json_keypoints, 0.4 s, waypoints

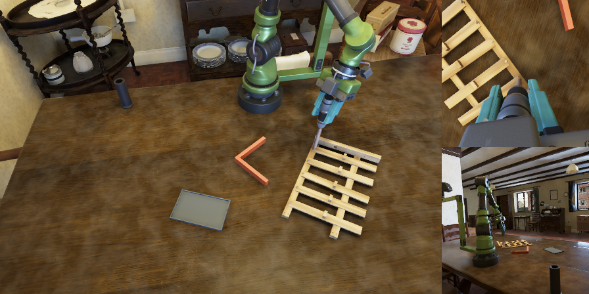R 290 107 923, 15 -27 -95, -88 -47 0, 34. Camera 884 -242 1508, -66 6 -74, 14 99 -4
{"arm": {"points": [272.2, 140.0, 1036.6, 314.1, 119.8, 922.7, 266.9, 94.5, 922.5]}}

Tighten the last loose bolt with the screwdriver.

{"arm": {"points": [273.5, 139.3, 1038.4, 299.2, 111.1, 924.1, 281.5, 101.7, 924.3]}}
